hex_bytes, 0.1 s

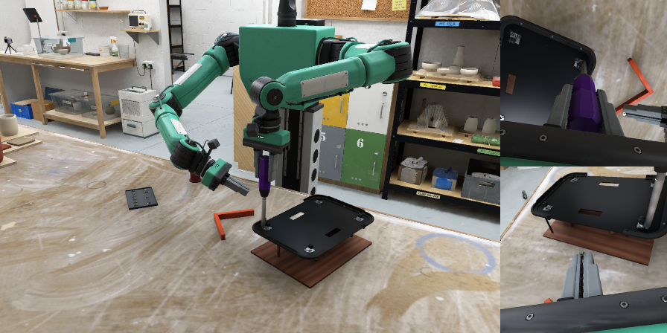R -13 522 1080, 86 45 -24, -27 0 -96, 2. L 41 412 948, -1 100 0, -83 -1 56, 29. Base. Camera 650, 0 38 92, 100 -1 0

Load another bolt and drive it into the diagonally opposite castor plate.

800800800800800800F7280B804800800800800D49800800800
